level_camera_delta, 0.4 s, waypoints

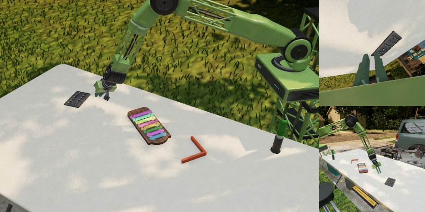R -343 1059 1548, -51 78 35, -80 -29 -52, 14. Base. Camera 1123, 1 59 81, 100 -1 0

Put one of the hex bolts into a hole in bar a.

R476503510524455497500 B500500500
